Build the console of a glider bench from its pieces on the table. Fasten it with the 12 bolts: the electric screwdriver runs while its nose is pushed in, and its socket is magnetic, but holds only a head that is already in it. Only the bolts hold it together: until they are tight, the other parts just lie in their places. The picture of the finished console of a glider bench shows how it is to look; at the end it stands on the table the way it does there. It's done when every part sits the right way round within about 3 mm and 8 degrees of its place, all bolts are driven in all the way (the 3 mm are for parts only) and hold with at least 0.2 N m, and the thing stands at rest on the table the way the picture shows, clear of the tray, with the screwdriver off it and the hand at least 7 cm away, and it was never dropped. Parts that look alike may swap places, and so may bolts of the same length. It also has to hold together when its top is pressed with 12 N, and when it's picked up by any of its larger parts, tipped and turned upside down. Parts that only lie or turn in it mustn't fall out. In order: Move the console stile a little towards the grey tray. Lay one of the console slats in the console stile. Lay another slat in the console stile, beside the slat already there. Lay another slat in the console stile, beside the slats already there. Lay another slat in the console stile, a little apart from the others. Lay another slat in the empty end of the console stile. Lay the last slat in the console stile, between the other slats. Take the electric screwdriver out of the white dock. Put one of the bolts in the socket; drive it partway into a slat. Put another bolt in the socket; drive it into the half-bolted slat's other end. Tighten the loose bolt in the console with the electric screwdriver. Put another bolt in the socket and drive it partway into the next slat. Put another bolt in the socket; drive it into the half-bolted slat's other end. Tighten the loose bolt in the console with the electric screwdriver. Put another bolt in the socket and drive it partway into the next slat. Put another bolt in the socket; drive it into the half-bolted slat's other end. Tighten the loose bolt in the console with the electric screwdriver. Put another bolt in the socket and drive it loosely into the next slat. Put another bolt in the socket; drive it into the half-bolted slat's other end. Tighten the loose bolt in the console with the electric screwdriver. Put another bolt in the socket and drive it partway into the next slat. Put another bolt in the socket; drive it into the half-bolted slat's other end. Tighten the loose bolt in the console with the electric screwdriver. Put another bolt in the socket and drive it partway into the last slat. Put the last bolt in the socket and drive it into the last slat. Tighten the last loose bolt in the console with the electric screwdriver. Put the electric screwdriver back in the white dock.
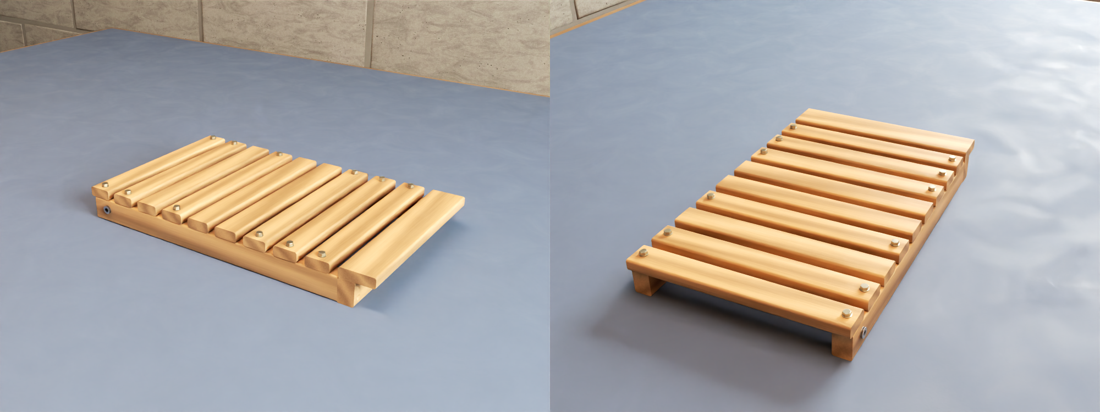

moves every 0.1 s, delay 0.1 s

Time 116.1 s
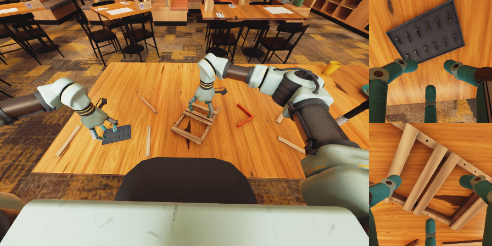C554 R520628364500600500450500413096t500444647i548528646m452528646e578563324 L405628331500600500593500537046t500531647i527485647m473485647e361556277

R485533497
R491529497501499501500
R496524497
R499520498
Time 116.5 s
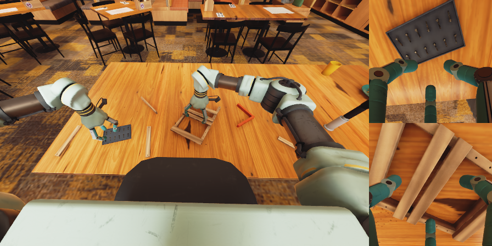C554 R516639364500600500451500413096t500444647i548528646m452528646e574570324 L405629331500600500593500537046t500531647i527485647m473485647e361556277

R501516499500500500500
hold
R501504499
hold
